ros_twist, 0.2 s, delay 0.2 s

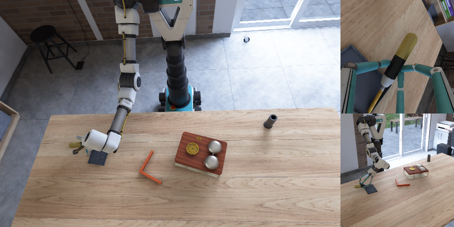R 557 -503 813, -26 -58 -77, -91 -11 39, 19, tips 0 -23 198, 4 12 195, -4 12 195. Base. Camera 951 65 1808, -49 -9 -86, -2 100 -9

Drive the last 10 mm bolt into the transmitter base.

twist: {linear: {x: -0.004, y: -0.003, z: -0.013}, angular: {x: 0.14, y: -0.12, z: 0.07}}
gripper: {position: 0.019}
thumb: {thumb_x: 0.000, thumb_y: 0.000, thumb_z: 0.000}
index: {index_x: 0.000, index_y: 0.000, index_z: 0.000}
middle: {middle_x: 0.000, middle_y: 0.000, middle_z: 0.000}
cmd_vel: {linear: {x: 0.000, y: 0.000}, angular: {z: 0.00}}
